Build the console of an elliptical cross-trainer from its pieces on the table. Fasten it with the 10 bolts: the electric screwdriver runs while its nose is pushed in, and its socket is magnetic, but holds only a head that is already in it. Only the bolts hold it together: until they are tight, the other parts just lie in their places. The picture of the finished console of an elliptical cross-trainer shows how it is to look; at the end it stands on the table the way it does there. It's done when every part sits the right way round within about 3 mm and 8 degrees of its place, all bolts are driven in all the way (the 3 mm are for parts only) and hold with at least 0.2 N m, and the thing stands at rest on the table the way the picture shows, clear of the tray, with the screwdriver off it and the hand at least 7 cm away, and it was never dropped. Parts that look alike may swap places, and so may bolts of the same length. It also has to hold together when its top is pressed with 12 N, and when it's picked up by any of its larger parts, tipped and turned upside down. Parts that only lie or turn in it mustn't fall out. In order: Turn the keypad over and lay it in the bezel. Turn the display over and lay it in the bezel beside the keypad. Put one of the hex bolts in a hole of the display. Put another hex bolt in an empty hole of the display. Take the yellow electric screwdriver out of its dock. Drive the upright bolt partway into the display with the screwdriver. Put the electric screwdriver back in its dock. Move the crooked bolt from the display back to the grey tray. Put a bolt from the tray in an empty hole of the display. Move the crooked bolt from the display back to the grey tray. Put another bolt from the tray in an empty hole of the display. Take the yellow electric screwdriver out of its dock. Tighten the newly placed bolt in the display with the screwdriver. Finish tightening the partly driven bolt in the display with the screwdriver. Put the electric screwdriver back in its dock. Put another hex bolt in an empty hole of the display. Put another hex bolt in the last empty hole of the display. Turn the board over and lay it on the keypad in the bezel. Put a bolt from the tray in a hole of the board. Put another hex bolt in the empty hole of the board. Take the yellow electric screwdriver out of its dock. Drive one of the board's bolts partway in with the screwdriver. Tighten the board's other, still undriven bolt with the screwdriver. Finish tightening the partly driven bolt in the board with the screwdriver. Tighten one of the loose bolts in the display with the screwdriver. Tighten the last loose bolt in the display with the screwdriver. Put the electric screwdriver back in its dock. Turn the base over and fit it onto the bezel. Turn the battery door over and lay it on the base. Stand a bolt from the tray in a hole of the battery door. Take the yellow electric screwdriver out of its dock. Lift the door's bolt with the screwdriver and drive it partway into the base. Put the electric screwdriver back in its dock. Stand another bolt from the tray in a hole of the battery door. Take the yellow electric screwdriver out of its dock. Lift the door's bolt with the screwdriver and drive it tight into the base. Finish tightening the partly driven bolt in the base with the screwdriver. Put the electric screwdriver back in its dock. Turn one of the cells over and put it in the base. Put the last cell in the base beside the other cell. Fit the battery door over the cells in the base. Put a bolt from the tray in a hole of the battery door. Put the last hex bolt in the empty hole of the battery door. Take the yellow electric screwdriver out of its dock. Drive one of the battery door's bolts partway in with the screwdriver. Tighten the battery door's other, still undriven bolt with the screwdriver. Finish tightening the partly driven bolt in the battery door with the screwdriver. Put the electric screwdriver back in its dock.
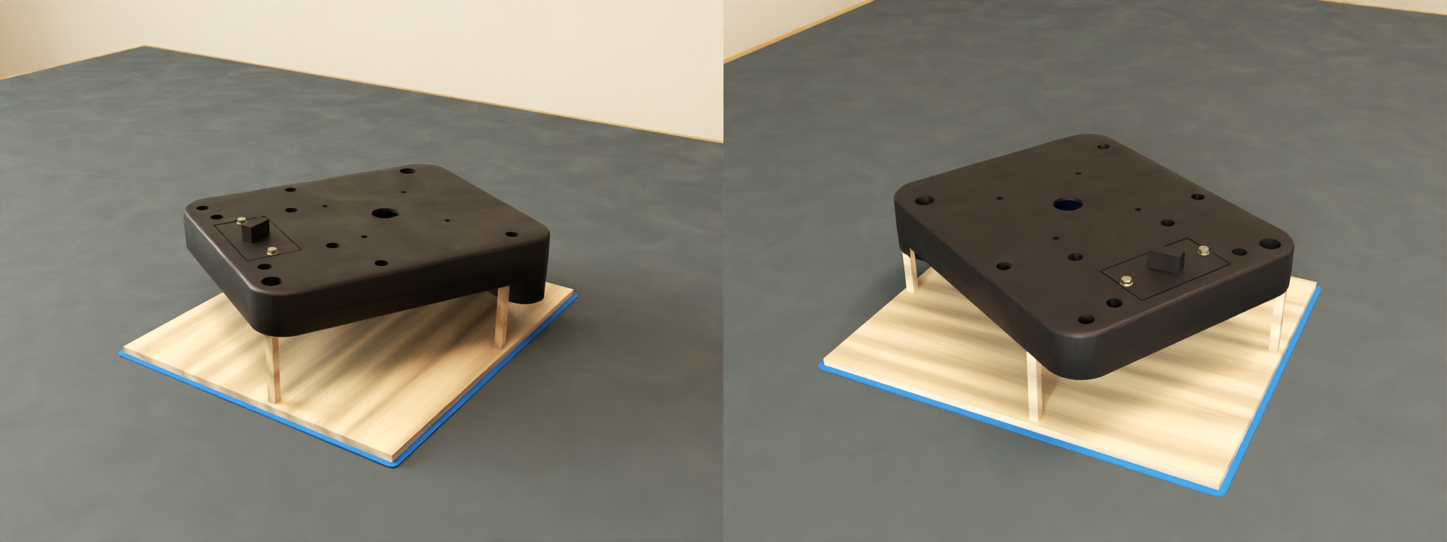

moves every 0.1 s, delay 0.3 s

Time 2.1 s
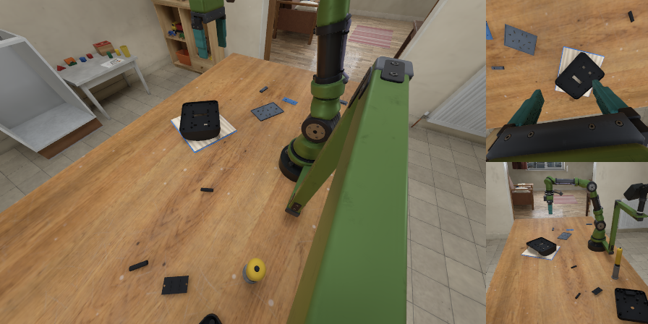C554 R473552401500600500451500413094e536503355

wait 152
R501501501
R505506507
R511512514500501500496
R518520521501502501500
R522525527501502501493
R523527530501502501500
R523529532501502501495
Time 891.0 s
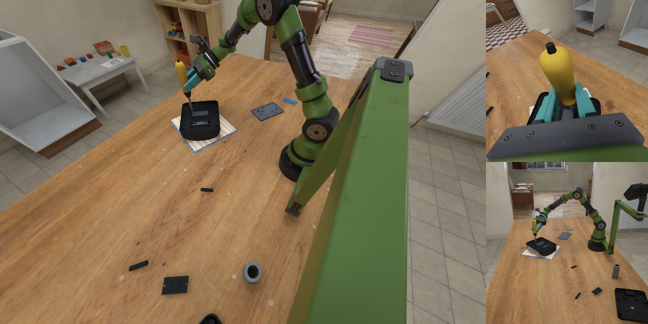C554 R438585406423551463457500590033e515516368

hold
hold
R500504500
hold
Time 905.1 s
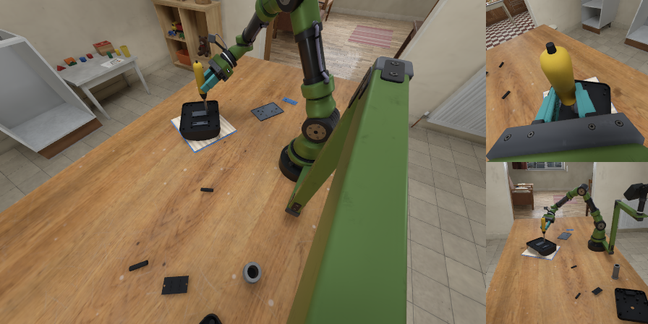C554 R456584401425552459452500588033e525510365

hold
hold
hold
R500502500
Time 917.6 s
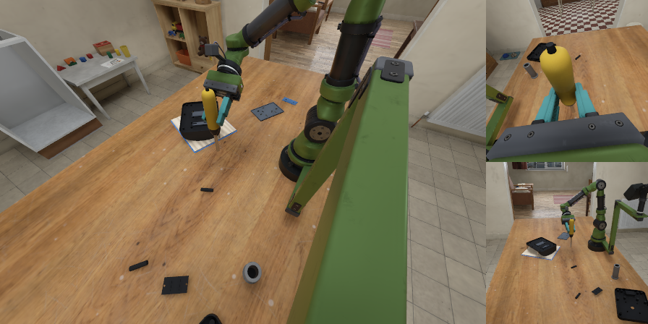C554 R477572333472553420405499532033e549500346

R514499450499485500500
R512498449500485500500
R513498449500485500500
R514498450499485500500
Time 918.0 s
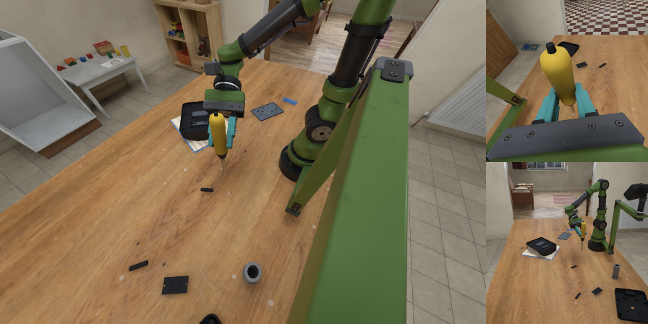C554 R485572311492553415400499509033e552500343

R515499451499485499500
R517499452500485499500
R517499452500485500500
R517499451499485500500
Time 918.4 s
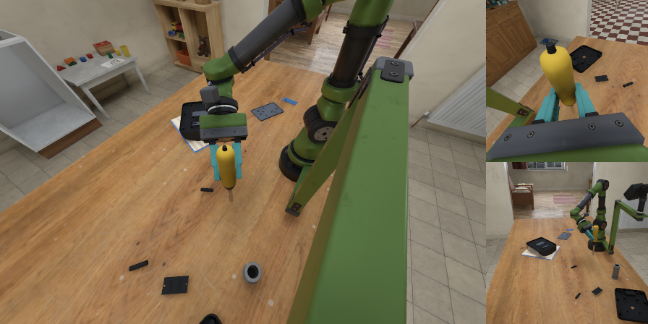C554 R491572289512553416401499485033e550500342

R515499453499486500500
R513499456500487500500
R510499463500489500500
R507499473499492500500e485505488
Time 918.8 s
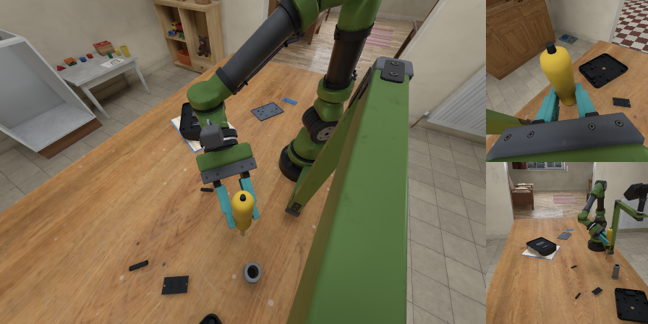C554 R499572267532553421407500462033e543501339

R504501484499496500500
R503504491499498500500
R500505496
R499504499
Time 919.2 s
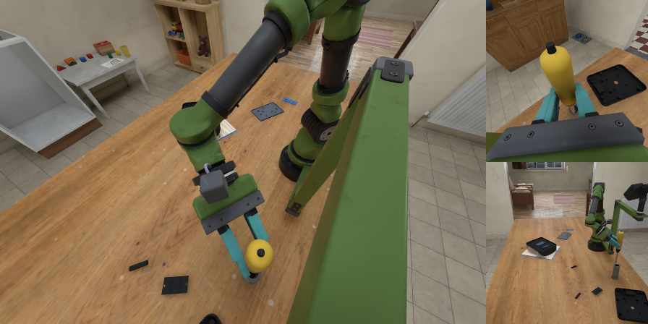C554 R504572253543553427414500449033e534503334

hold
hold
hold
R500500500
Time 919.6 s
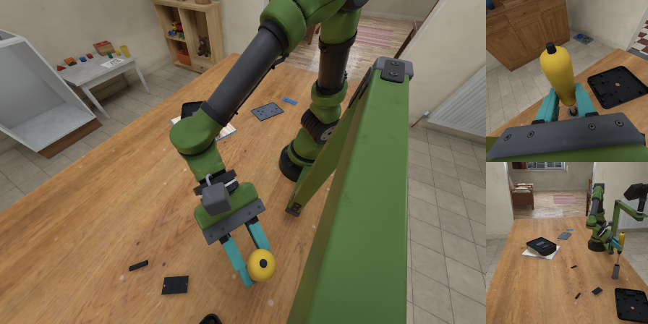C554 R504574251544553427415499448033e532504332

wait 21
R500504500
R500510500
R500520500
R500528499
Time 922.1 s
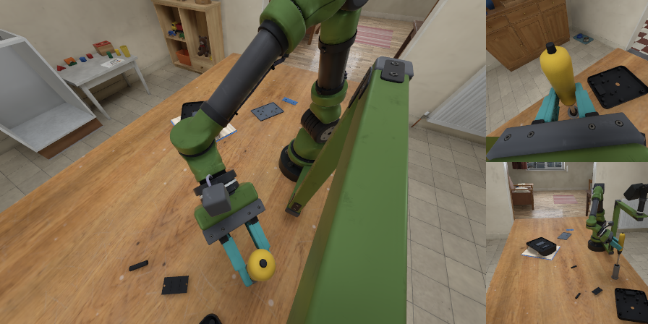C554 R504575251544553427415499448033e532504332

R501532499
R500532500
R500527501
R501522501
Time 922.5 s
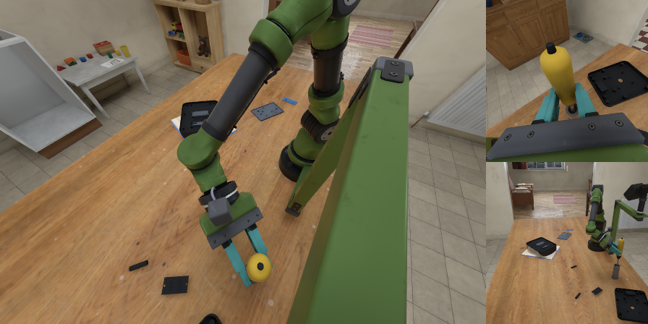C554 R504587251544553427415500448033e526507330

R501515501
R499510501
R499506501
R500504500500499500529
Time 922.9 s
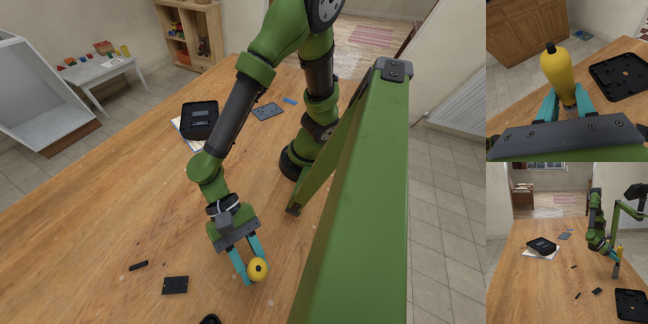C554 R504596251544553427415500448033e520509328

hold
hold
hold
hold
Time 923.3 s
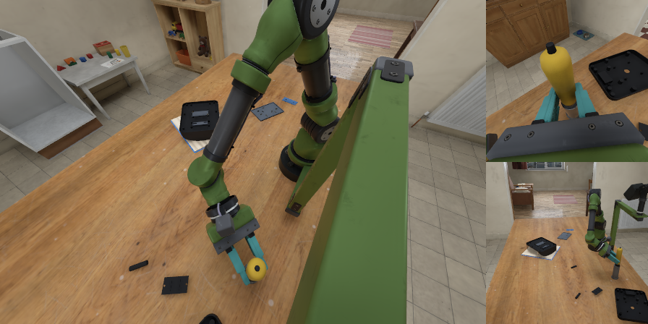C554 R504599251544553427415499448033e518511327

hold
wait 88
R498498502
R495493510
R489488519501501499500
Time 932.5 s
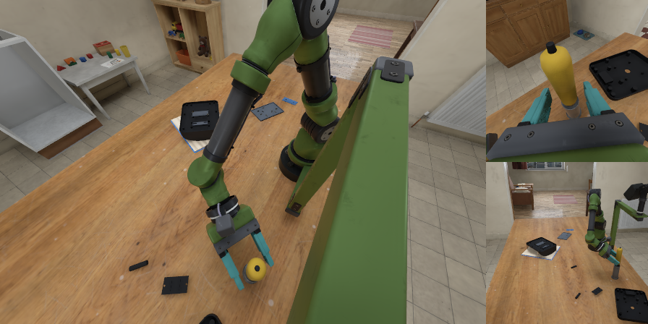C554 R504599251544553428415499447062e518511327

R483485526502504497500
R480486529504507495503
R482490527505510492500
R485494523506513490496
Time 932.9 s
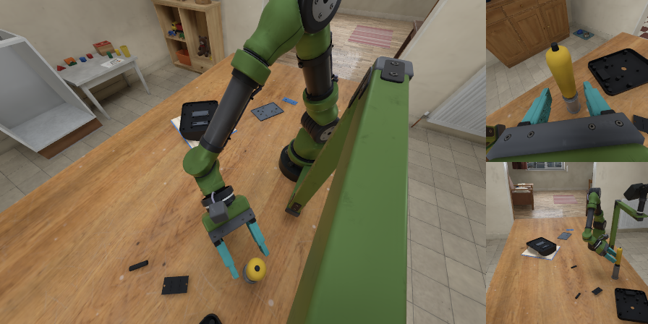C554 R501595257544553427414501449062e519509329

R487496521507514490500
R488496520508514490491
R487497520507513490500
R487497520507513490500
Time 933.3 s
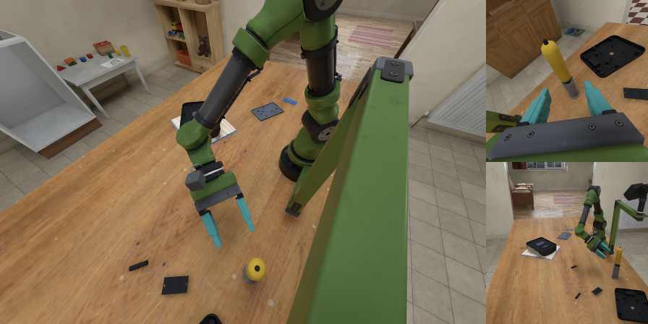C554 R493591268538554425408516465065e523507334

R487497521507514490500
R489498522506514490497
R490498522506514490507
R490498522506514490500
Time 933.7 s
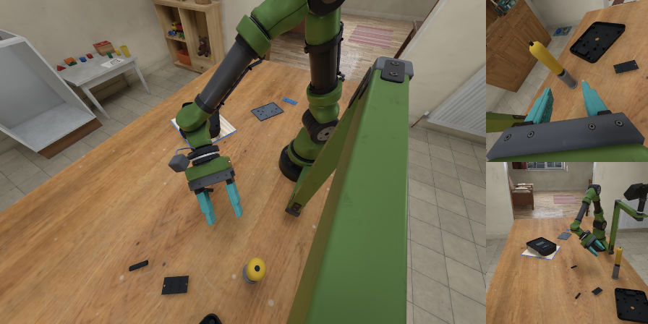C554 R488590277531557424406533487056e526506337

R491499522506514490500
R492500522506514489496
R493499523505514489500
R493498523505514490495
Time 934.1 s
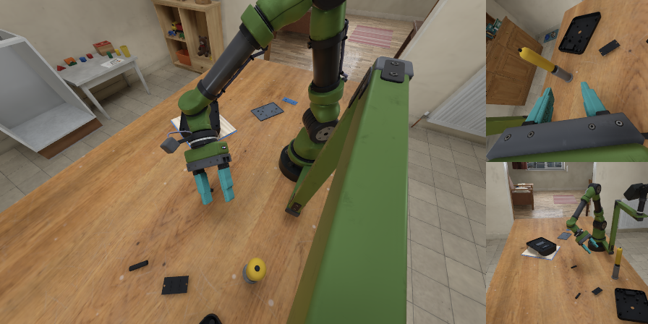C554 R483589287523560423413547511053e528505340

R494499522505514490505
R495500522505514490507
R495501522505514490500
R495501521505515490500
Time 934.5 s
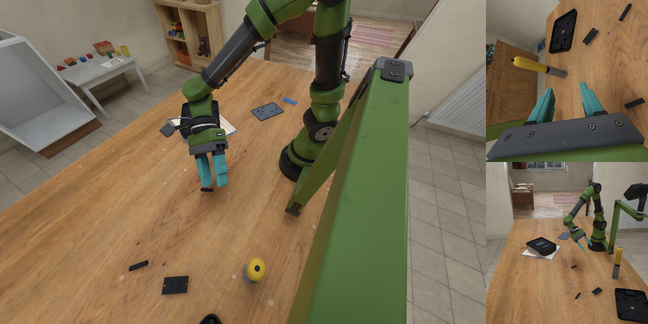C554 R480588297516563424426559533048e531504342

R496501522504515490500
R497502523504515490497
R498502522504514489500
R498501522504515490500
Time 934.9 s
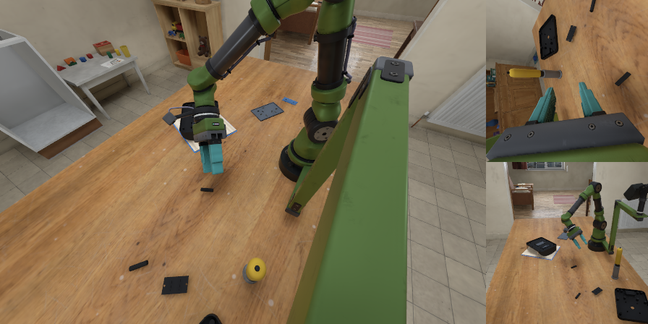C554 R478589307509566426445566552046e533503343

R497501522504515490500
R497502522503515490496
R498502522503515490500
R498501522503515490500
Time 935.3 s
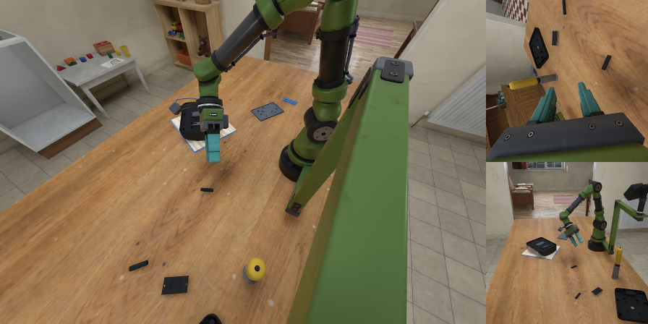C554 R476589318502570428473569567043e535502345

R498502522503515490500
R499503521503515490497
R501502520503515491507
R501502521503515491500
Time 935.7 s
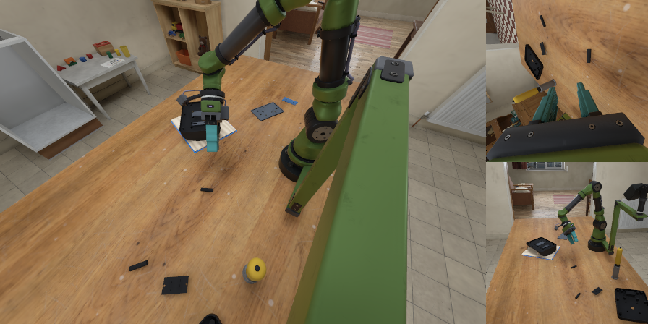C554 R475590327498572431497569572039e536502346

R502502521502516491500
R502502521502516491497
R501503521502516490507
R501503521502516490505
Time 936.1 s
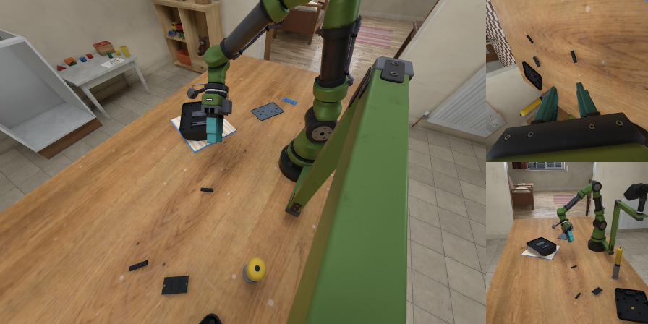C554 R476591336493576435524565573036e537502347

R503503521502516491500
R503503520502516492506
R502504521502515491500
R502504521502515491500
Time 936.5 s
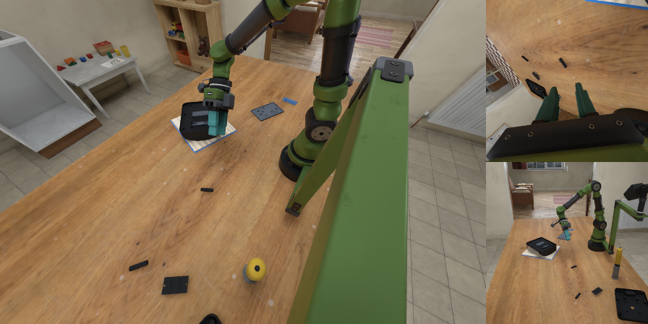C554 R476592346488579440550557565033e538502348

R504504521502516492500
R505504520502517492497
R504505519501517492500
R504505520501516492500
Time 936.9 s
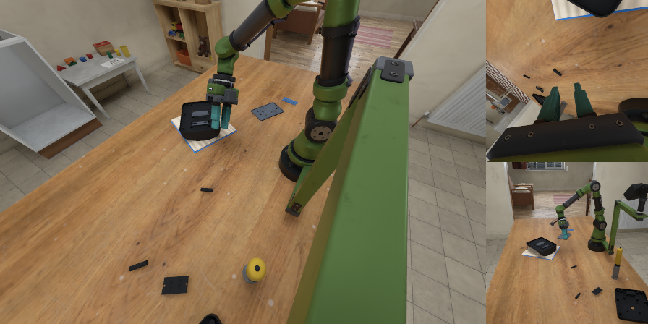C554 R478594355485582445571547552029e538502349

R504505520501516492500
R505504520501517492497
R506505520501517492507
R506506521501517492500
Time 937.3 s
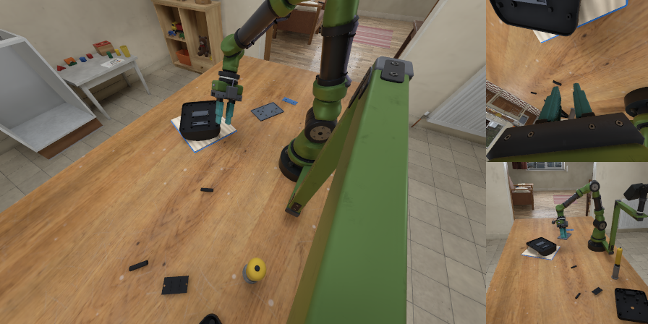C554 R480596364482585451587537532026e538502350

R507506521501516493500
R508505520501516493500
R508505520501517493500
R508505520501517493503
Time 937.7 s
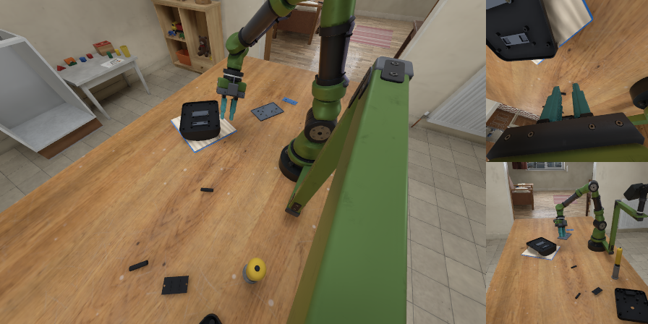C554 R482598373480588457596525508023e537502351

R508504520501517493500
R508505520501517493496e494502500
R509506520501517493500
R509506519501517494500
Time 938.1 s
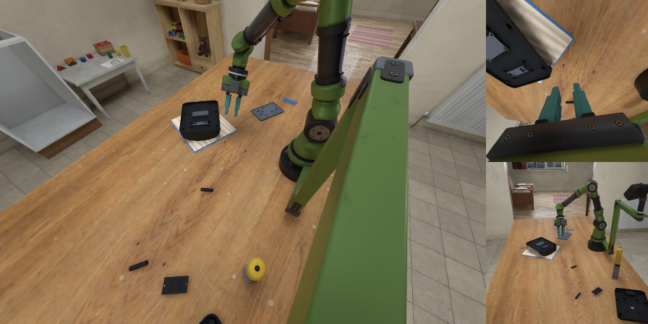C554 R486600382479591463597515483026e536503352

R510506520501518494506
R510507520501518494500
R510507520501517494500
R511506519501517494500
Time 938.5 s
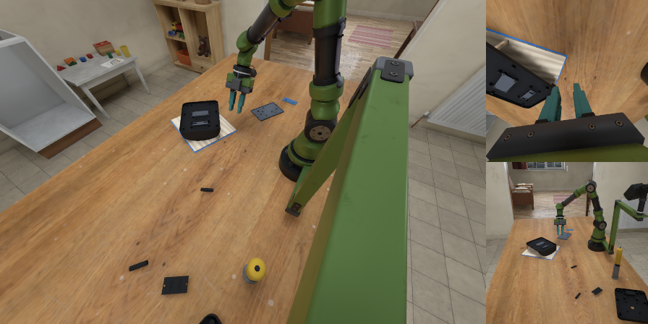C554 R490603392480593470589505455026e533504354

R513506519501517494500
R514507519501517495500
R514508519502518495500
R513509519502518495500
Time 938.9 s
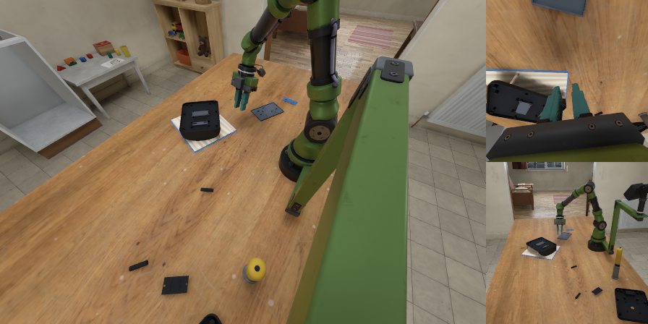C554 R494606399481595476576499435022e531505355

R514508520501517495500
R515508520501518495500
R516509518501518495500
R515509517502517496500
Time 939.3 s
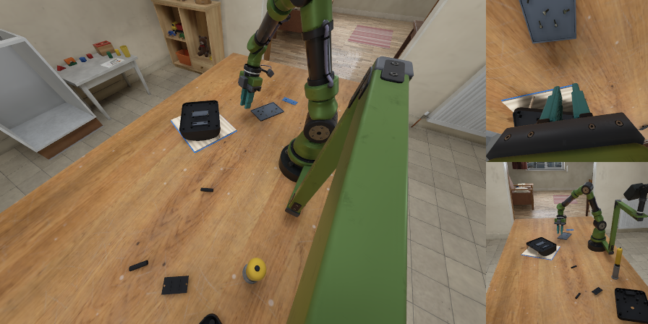C554 R501609408482597483556495417022e528506357

R516509517502518496500
R517509517501518496500
R518509518501518496500
R518509518502518496500
